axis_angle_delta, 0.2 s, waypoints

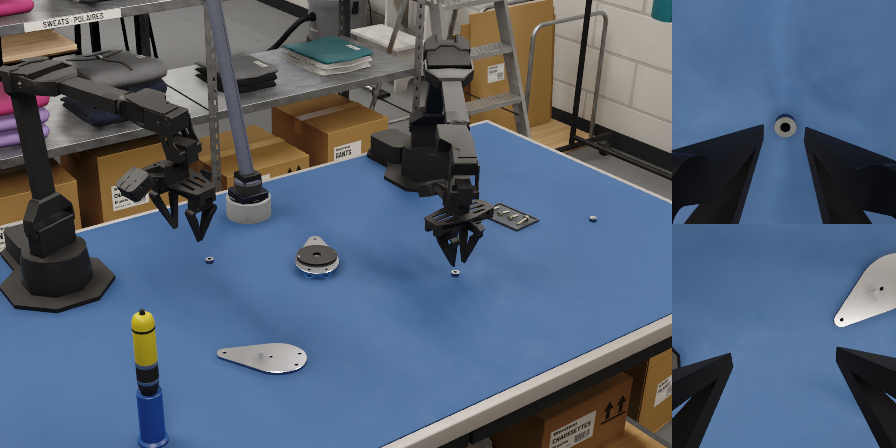R 357 -333 209, -1 5 -100, 98 18 0, 66. L 472 202 40, -1 1 -100, 0 -100 -1, 26. Camera 1790 -1032 1016, -73 52 -45, 58 82 1

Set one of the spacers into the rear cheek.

right position: 0.4 -2.6 -0.7; rotation: 0.07 -0.08 0.99 4.7
left position: 0.1 0.0 -0.4; gripper: 2.6
